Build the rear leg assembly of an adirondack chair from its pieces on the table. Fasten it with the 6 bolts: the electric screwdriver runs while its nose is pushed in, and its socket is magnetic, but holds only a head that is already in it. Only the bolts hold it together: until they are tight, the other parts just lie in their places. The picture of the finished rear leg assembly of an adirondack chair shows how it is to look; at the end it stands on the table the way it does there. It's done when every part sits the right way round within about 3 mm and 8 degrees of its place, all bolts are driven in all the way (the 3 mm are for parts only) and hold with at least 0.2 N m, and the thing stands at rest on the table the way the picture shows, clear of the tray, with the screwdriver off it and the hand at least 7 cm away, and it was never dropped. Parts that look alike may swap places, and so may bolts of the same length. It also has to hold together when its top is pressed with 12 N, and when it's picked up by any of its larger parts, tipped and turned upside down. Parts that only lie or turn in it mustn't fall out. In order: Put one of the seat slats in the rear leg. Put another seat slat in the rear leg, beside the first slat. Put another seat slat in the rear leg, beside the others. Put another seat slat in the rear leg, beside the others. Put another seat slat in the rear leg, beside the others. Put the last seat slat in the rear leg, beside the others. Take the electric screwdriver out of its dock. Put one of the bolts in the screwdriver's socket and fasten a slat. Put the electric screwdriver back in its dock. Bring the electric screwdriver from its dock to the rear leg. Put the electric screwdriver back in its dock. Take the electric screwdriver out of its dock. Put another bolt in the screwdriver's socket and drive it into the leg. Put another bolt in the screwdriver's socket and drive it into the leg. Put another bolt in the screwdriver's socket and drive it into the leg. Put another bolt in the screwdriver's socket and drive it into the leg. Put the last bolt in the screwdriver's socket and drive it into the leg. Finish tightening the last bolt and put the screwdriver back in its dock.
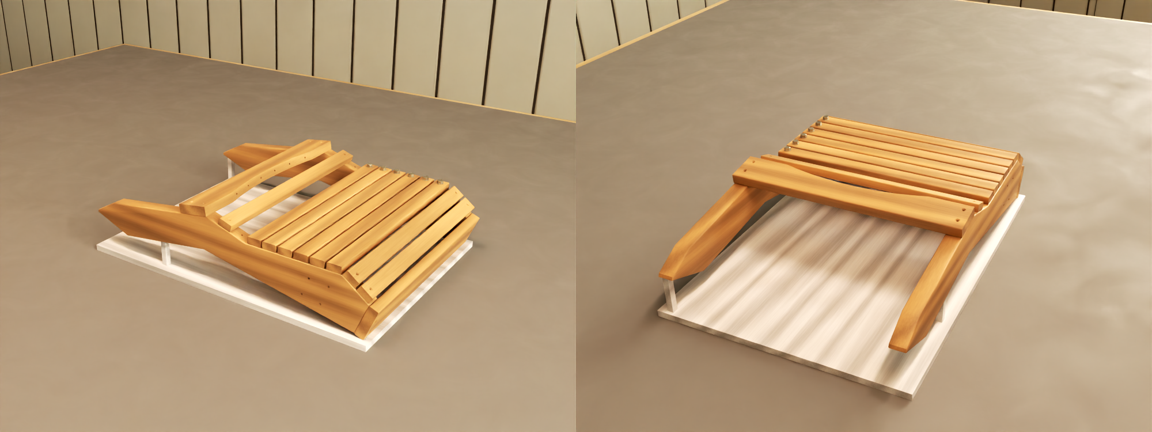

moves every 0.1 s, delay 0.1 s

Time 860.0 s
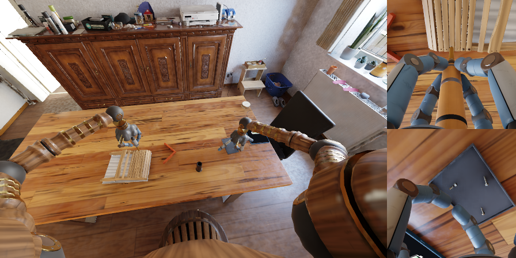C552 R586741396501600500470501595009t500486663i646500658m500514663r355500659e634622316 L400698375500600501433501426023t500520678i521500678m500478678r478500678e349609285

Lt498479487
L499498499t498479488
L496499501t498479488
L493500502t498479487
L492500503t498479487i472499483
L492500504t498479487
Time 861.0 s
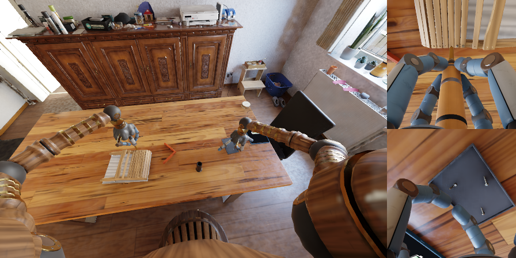C552 R586741396501600500470501595009t500486663i646500658m500514663r355500659e634622316 L395700378501600501433501426023t500520678i521500678m500478678r478500678e349609285

L500502499t498479487
L500501499t498479487
L500501499t498479487
Lt498479487
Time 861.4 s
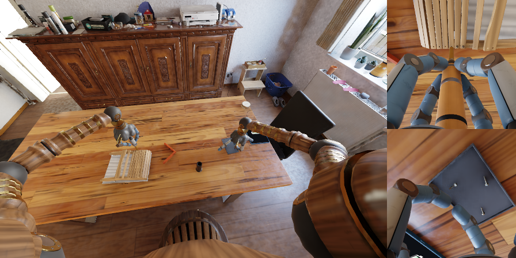C552 R586741396501600500470501595009t500486663i646500658m500514663r355500659e634622316 L395701378500600501433501426023t500520678i521500678m500478678r478500678e350610285

Lt498479487
Lt498479487
Lt498479487
Lt498479487
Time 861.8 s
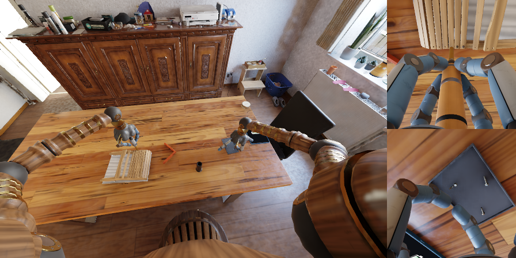C552 R586741396501600500470501595009t500486663i646500658m500514663r355500659e634622316 L395702378500600501433501426023t500520678i521500678m500478678r478500678e350610285

Lt498479487
Lt498479487
L500499499t498479487
L500501499t498479487
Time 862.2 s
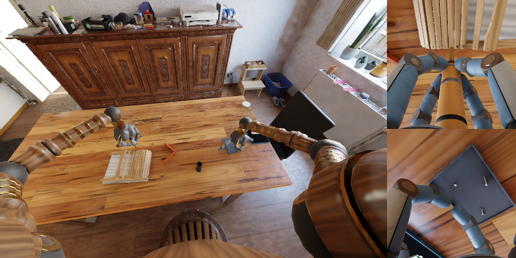C552 R586741396501600500470501595009t500486663i646500658m500514663r355500659e634622316 L395702378500600501433501426023t500520678i521500678m500478678r478500678e350610285

L500502499t498479487
L500502499t498479487
L500501499t498479487
L500500499t498479487
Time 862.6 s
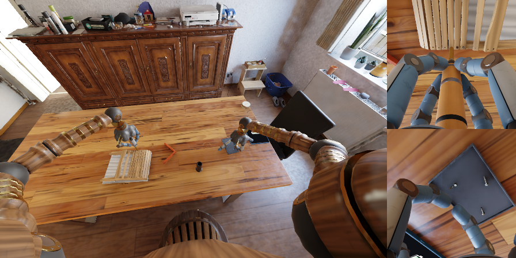C552 R586741396501600500470501595009t500486663i646500658m500514663r355500659e634622316 L395703378500600501433501426023t500520678i521500678m500478678r478500678e350611285

Lt498479488
Lt498479488
Lt498479487
Lt498479487
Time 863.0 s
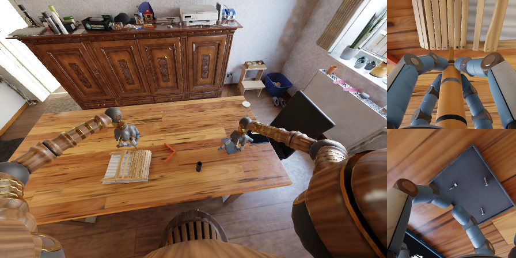C552 R586741396501600500470500595009t500486663i646500658m500514663r355500659e634622316 L395703378500600501433501426023t500520678i521500678m500478678r478500678e350611285

Lt498479487
Lt498479487
Lt498479487
Lt498479488
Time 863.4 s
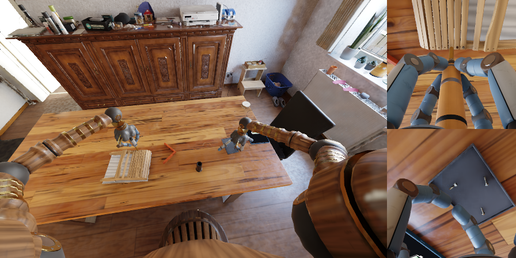C552 R586741396501600500470500595009t500486663i646500658m500514663r355500659e634622316 L395703378500600501433501426023t500520678i521500678m500478678r478500678e350611285

Lt498479488
Lt498479487
Lt498479487
Lt498479487
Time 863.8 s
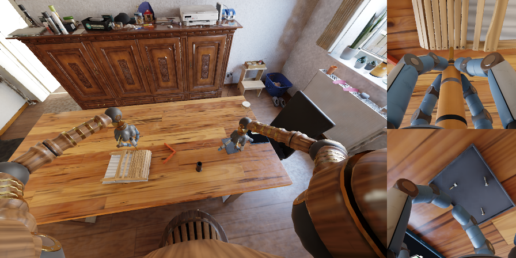C552 R586741396501600500470500595009t500486663i646500658m500514663r355500659e634622316 L395703378500600501433501426023t500520678i521500678m500478678r478500678e350611285

Lt498479487
Lt498479488
Lt498479488
Lt498479487
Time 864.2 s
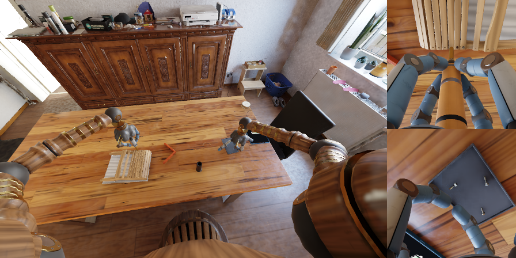C552 R586741396501600500470500595009t500486663i646500658m500514663r355500659e634622316 L395703378500600501433501426023t500520678i521500678m500478678r478500678e350611285

Lt498479487
Lt498479487
Lt498479487
Lt498479488
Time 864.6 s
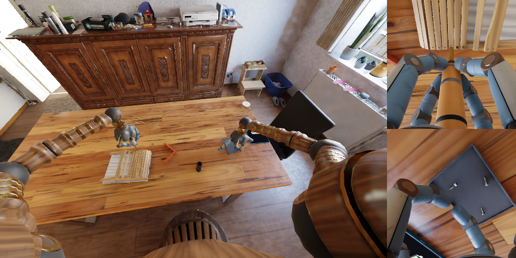C552 R586741396501600500470500595009t500486663i646500658m500514663r355500659e634622316 L395703378500600501433501426023t500520678i521500678m500478678r478500678e350611285

Lt498479488
Lt498479487
Lt498479487
Lt498479487
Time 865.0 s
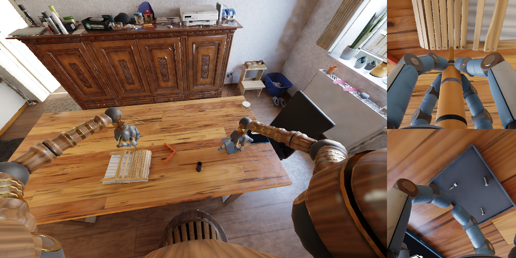C552 R586741396501600500470500595009t500486663i646500658m500514663r355500659e634622316 L395703378500600501433501426023t500520678i521500678m500478678r478500678e350611285

Lt498479487
L501500499t498479487
Lt498479488
L502499499t498479488
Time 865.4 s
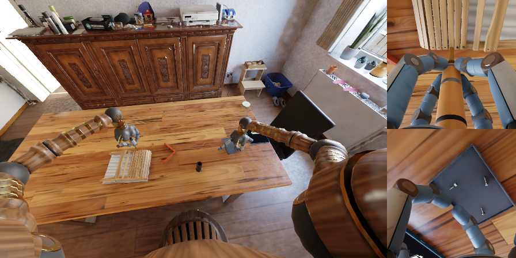C552 R586741396501600500470500595009t500486663i646500658m500514663r355500659e634622316 L395703378500600501433501426023t500520678i521500678m500478678r478500678e350611285

L502499499t498479487
L502499499t498479487
Lt498479487
Lt498479487
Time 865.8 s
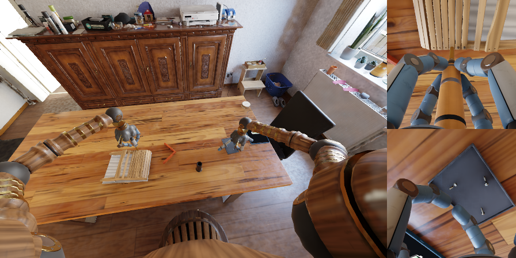C552 R586741396501600500470501595009t500486663i646500658m500514663r355500659e634622316 L396703378500600501433501426023t500520678i521500678m500478678r478500678e350611285

L499499499t498479488
L498499499t498479488
Lt498479488r531501480
Lt498479487
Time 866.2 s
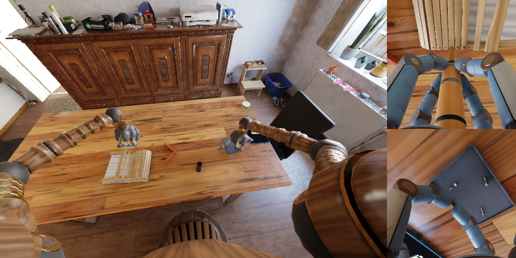C552 R586741396501600500470500595009t500486663i646500658m500514663r355500659e634622316 L395703378500600501433501426023t500520678i521500678m500478679r478500678e350611285

Lt498479487
Lt498479487
Lt498479488
Lt498479488
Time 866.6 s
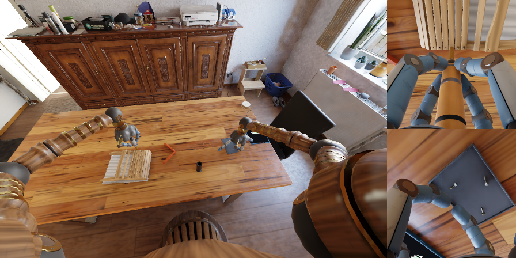C552 R586741396501600500470500595009t500486663i646500658m500514663r355500659e634622316 L395703378500600501433501426023t500520678i521500678m500478678r478500678e350611285

Lt498479487
Lt498479487
Lt498479487
Lt498479488
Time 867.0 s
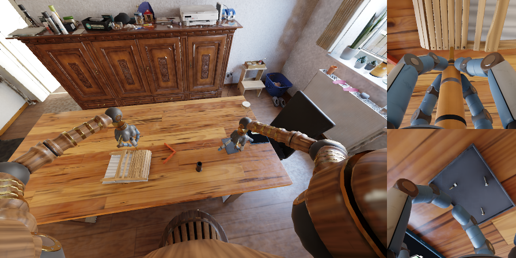C552 R586741396501600500470500595009t500486663i646500658m500514663r355500659e634622316 L395703378500600501433501426023t500520678i521500678m500478678r478500678e350611285

Lt498479488
Lt498479487
Lt498479487
Lt498479487
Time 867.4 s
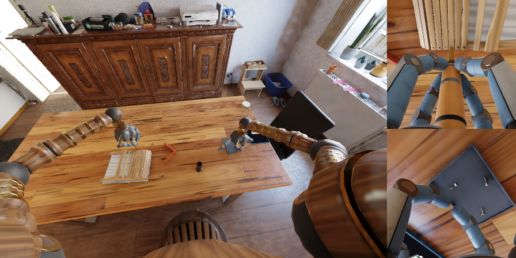C552 R586741396501600500470500595009t500486663i646500658m500514663r355500659e634622316 L395703378500600501433501426023t500520678i521500678m500478678r478500678e350611285

Lt498479488
Lt498479488
Lt498479487
Lt498479487
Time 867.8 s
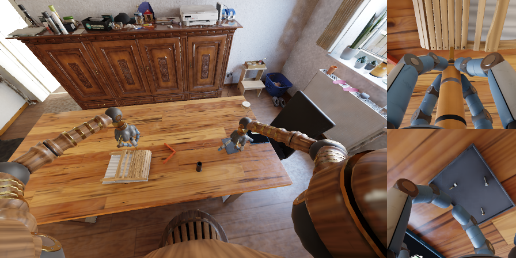C552 R586741396501600500470500595009t500486663i646500658m500514663r355500659e634622316 L395703378500600501433501426023t500520678i521500678m500478678r478500678e350611285

Lt498479487
Lt498479487
Lt498479488
Lt498479488
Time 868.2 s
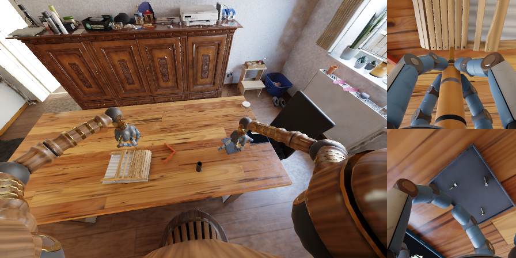C552 R586741396501600500470500595009t500486663i646500658m500514663r355500659e634622316 L395703378500600501433501426023t500520678i521500678m500478678r478500678e350611285

Lt498479487
Lt498479487
Lt498479487
Lt498479487
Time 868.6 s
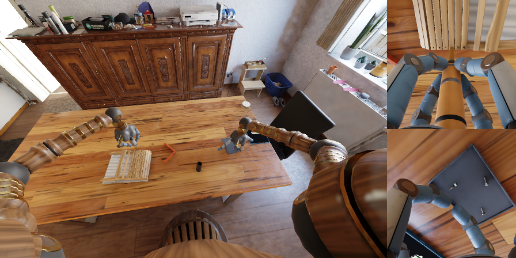C552 R586741396501600500470500595009t500486663i646500658m500514663r355500659e634622316 L395703378500600501433501426023t500520678i521500678m500478678r478500678e350611285

Lt498479487
Lt498480488
Lt498480488
Lt498479487
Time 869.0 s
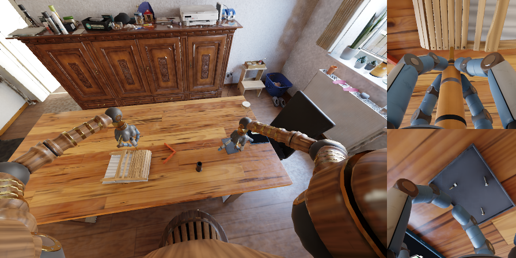C552 R586741396501600500470500595009t500486663i646500658m500514663r355500659e634622316 L395703378500600501433501426023t500520678i521500678m500478678r478500678e350611285

Lt498479487
Lt498479487
Lt498480487
Lt498480487
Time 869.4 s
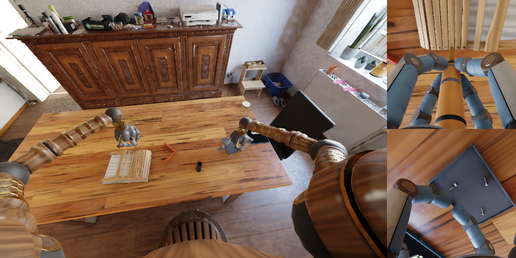C552 R586741396501600500470500595009t500486663i646500658m500514663r355500659e634622316 L395703378500600501433501426023t500520678i521500678m500478678r478500678e350611285

Lt498480488
Lt498480488
Lt498480488m499532480
Lt498480488
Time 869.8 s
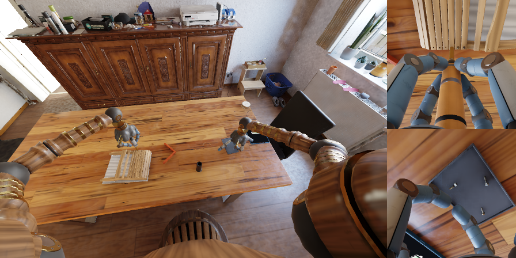C552 R586741396501600500470501595009t500486663i646500658m500514663r355500659e634622316 L395703378501600501433501426023t500520678i521500678m500478678r478500678e350611285

Lt498480488
Lt498480488
Lt498480488
Lt498480488
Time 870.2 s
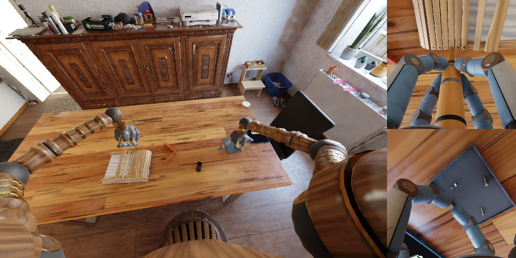C552 R586741396501600500470500595009t500486663i646500658m500514663r355500659e634622316 L395703378501600501433501426023t500521678i521500678m500478679r478500678e350611285

L499500499t498485492i480499489m500523487r523500487
Lt500496498i494500497m500507497r507500497
Lt500501500i501500500m500499500r499500500
Lt500501500i501500500m500499500r499500500
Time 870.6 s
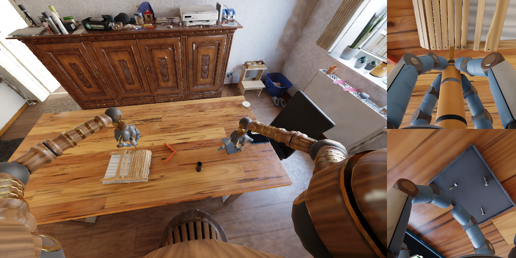C552 R586741396501600500470500595009t500486663i646500658m500514663r355500659e634622316 L395703379501600501433501426025t500522679i522500679m500477679r477500679e350611285

Lt500501499
Lr500500499
Lm500500499
L500500500i500500499
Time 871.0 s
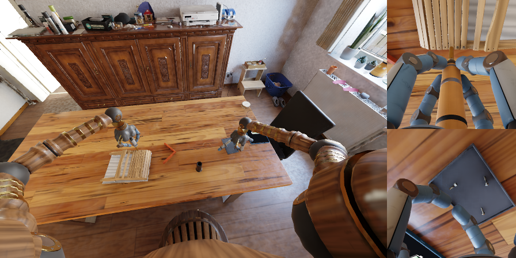C552 R586741396501600500470500595009t500486663i646500658m500514663r355500659e634622316 L395703379500600502433501426028t500523678i523500679m500476679r475500678e350611285

L500500500499500500500t500499500
L500501499
Lm500501500r501500500
Li499500500
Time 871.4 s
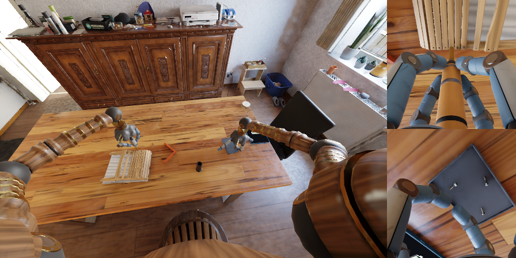C552 R586741396501600500470500595009t500486663i646500658m500514663r355500659e634622316 L395703379500600501433501426028t500523678i523500678m500475678r475500678e351611286

hold
hold
hold
Lm500502500
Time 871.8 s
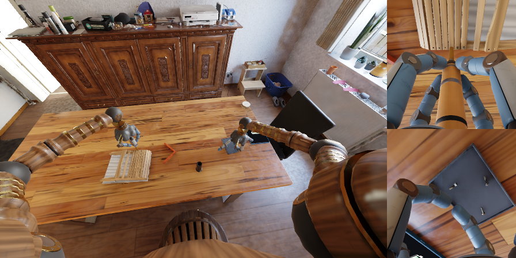C552 R586741396501600500470500595009t500486663i646500658m500514663r355500659e634622316 L395703379500600501433501426028t500523678i523500678m500475679r475500678e351611286

hold
hold
Lm500502499
Li498499500r502500500
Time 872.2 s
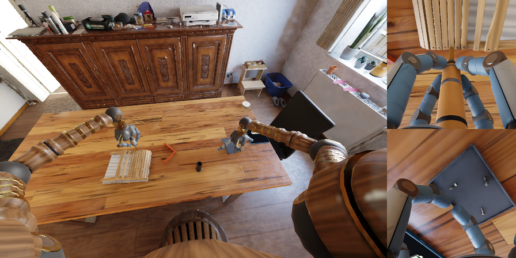C552 R586741396501600500470500595009t500486663i646500658m500514663r355500659e634622316 L395703379500600501433501426028t500523678i523500678m500476679r475500678e351611286

hold
hold
hold
Li499500499r501500499
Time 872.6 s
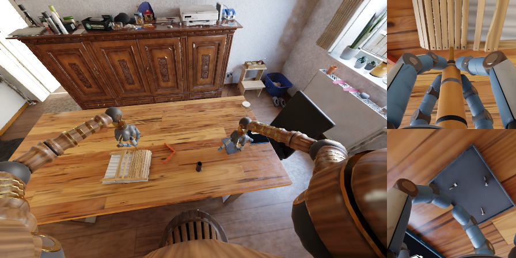C552 R586741396501600500470500595009t500486663i646500658m500514663r355500659e634622316 L395703379500600501433501426028t500523678i523499679m500476679r476500679e350611286

hold
hold
Lt500499500m499501499
Lm499501498
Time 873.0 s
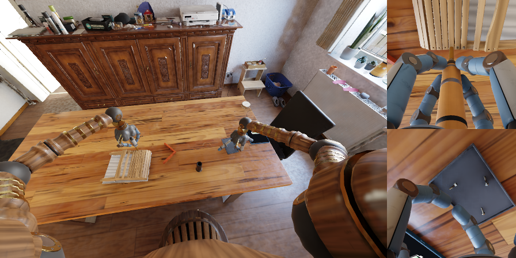C552 R586741396501600500470500595009t500486663i646500658m500514663r355500659e634622316 L395703379500600501433501426028t500523678i523500678m500476679r475500678e351611286

hold
Lt500499499m500502499r502500499
hold
hold
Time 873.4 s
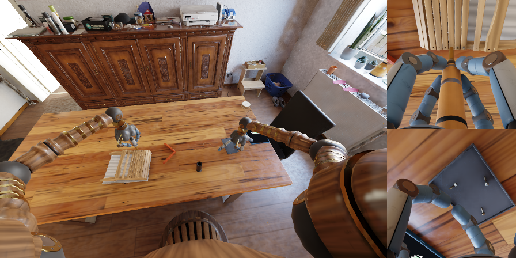C552 R586741396501600500470500595009t500486663i646500658m500514663r355500659e634622316 L395703379500600501433501426028t500523678i523499678m499475678r476500678e351611286

hold
hold
hold
hold
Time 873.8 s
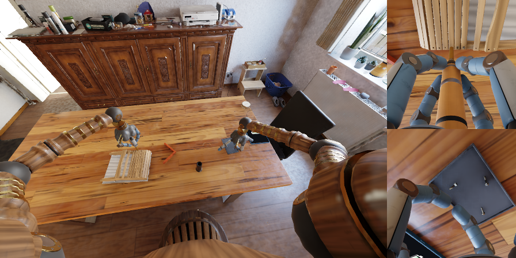C552 R586741396501600500470500595009t500486663i646500658m500514663r355500659e634622316 L395703379500600501433501426028t500523678i523499678m499476678r476500678e351611286

hold
hold
Lt500499500
Lm501503500
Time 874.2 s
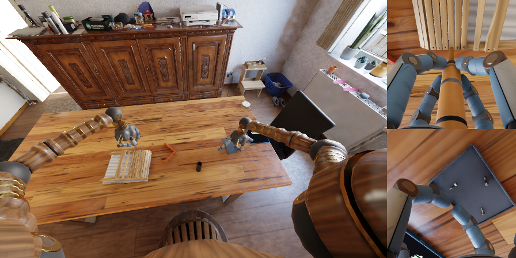C552 R586741396501600500470500595009t500486663i646500658m500514663r355500659e634622316 L395703379500600501433501426028t500523678i523499678m499476678r476500678e351611286

Li498501499
hold
hold
Lr502501499
